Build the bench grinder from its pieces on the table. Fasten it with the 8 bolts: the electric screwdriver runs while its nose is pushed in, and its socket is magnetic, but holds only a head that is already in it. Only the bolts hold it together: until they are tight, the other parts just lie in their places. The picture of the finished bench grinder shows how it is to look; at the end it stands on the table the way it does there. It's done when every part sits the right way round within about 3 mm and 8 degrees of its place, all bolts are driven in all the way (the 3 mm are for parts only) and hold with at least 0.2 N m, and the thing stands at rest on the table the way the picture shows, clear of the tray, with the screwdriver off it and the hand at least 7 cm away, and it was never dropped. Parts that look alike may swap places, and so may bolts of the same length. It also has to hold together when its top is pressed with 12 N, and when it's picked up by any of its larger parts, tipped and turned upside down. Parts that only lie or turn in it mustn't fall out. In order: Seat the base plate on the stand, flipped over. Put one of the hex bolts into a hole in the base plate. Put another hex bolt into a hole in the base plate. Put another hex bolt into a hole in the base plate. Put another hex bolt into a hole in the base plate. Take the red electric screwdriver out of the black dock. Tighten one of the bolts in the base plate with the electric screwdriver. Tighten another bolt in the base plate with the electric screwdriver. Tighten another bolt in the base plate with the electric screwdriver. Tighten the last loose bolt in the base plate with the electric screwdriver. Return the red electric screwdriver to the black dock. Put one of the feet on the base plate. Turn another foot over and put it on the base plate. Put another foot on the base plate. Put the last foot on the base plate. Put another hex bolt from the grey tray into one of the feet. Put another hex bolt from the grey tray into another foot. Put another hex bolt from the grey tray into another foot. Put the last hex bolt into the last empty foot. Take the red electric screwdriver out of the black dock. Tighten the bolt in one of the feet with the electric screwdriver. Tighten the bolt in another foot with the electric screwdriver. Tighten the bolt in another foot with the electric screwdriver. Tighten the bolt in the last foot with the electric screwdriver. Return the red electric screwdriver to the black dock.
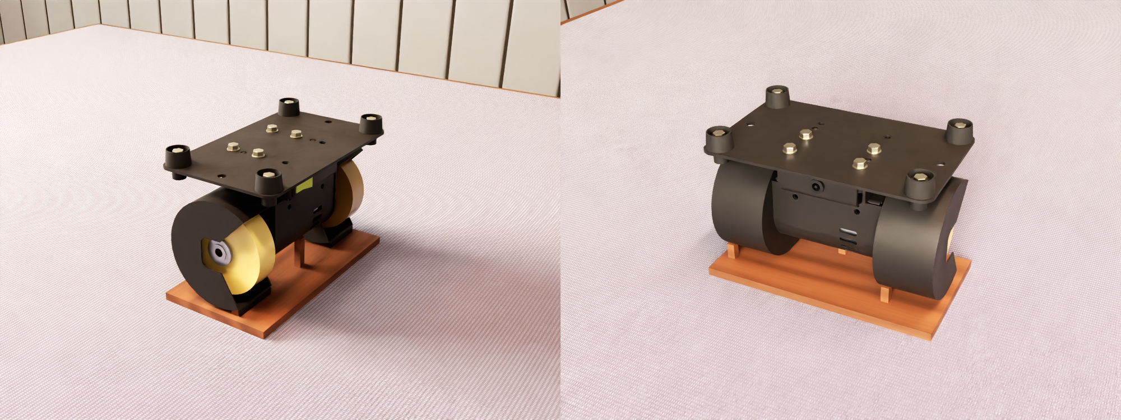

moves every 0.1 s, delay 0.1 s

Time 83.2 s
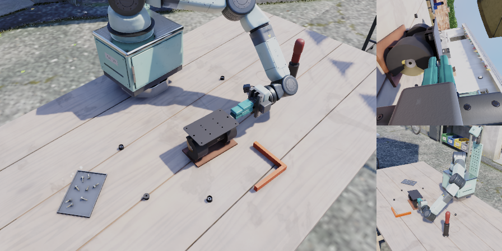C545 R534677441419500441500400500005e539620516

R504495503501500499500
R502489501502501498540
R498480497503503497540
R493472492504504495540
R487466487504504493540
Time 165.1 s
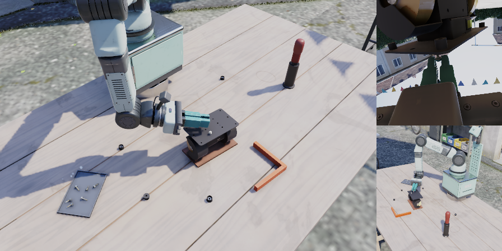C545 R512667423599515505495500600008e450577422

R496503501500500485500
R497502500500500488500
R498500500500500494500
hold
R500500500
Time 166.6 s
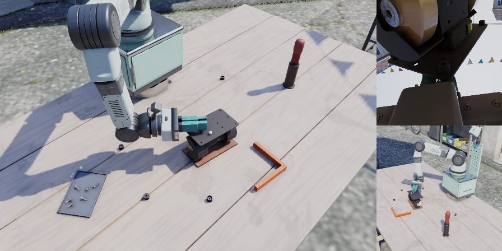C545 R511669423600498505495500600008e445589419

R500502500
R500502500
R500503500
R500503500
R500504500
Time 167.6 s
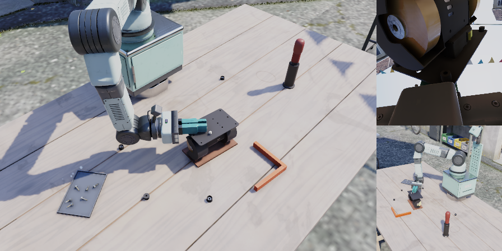C545 R511672423600498505495500600008e445592418

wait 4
R500500500500500499514
R500500500500500499504
hold
hold
hold
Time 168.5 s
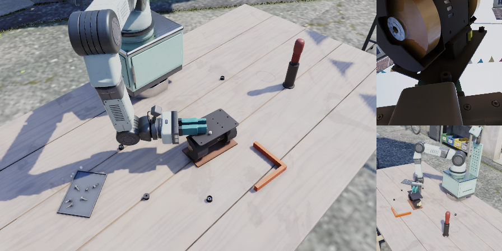C545 R511672423600497505495500600013e445593418

hold
hold
hold
hold
hold
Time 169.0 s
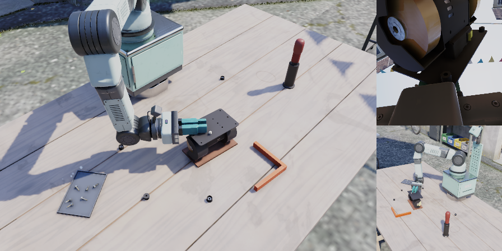C545 R511672423600497505495500600012e445593418

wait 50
R500498500
R500497500
R500495500
R500493500
R499491500500498501500
R497491499500496503518
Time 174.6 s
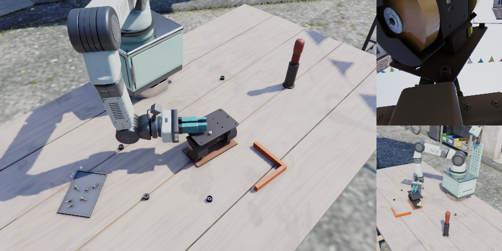C545 R511670423600497505495500600012e445589419

R494494497500494504500
R491497495500491505500
R488500493499487507500
R486501492498485509500
R485502493498484509500
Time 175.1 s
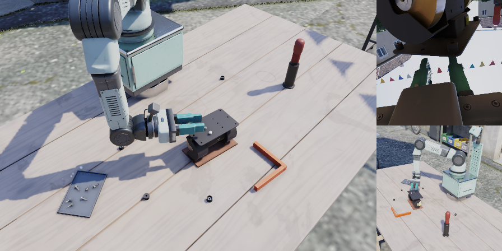C545 R506668421597507522478500598030e448582421

R484503493497483509500
R483504492497483509500
R483503492496484508500
R482503492495484508500
R482504492495484508500e514503500
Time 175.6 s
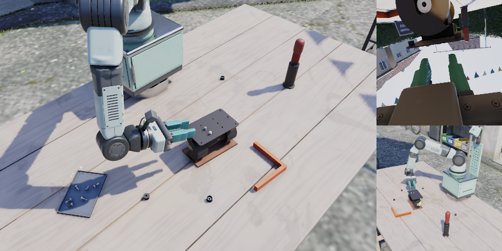C545 R497669416584524548450500587030e454580421

R482504491495484508500
R482504492495483507500
R481504492494483507500
R481504492493484507500
R480503491493484506500
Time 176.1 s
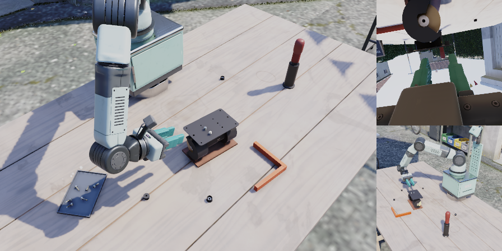C545 R487671412562541567426500568030e459583421

R480504491493484505500
R480505491492483505500
R480504491492483505500
R479504490492483505500
R479505490491484504500
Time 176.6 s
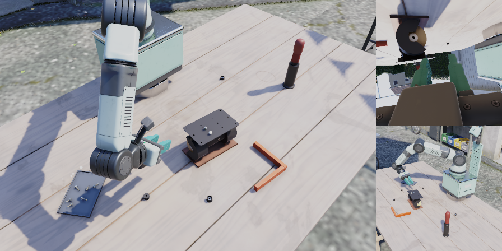C545 R477673406535556575409500542030e463585421

R478505490491484503500
R478504490491483503500
R479505490491483502500
R479505490491484502500
R478505489490484501500
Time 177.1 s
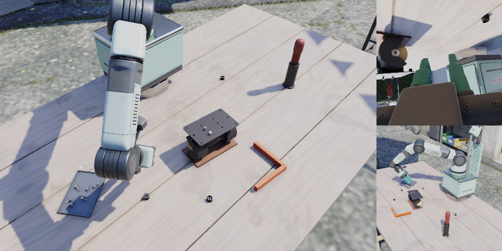C545 R465676401510569572401500513030e466584422

R478505489490483501500
R478505490491483500500
R479505490491484500500
R479505490490484499500
R478505490490483498500
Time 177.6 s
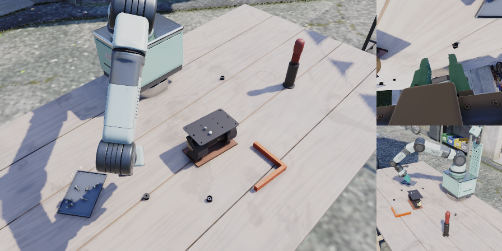C545 R454678395490581558401500483030e467579424

R478505490491484498500
R480505490491484498500
R481504490492484497500
R481504490492485497500
R482505491492486496500
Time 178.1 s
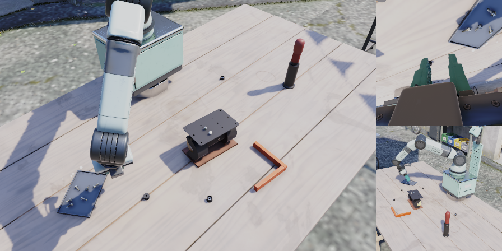C545 R443681389480589540411500455030e464573425

R482505491492485496500
R483505492493485495500
R483505492493485495500
R481505492493485495500
R482505493494485494500
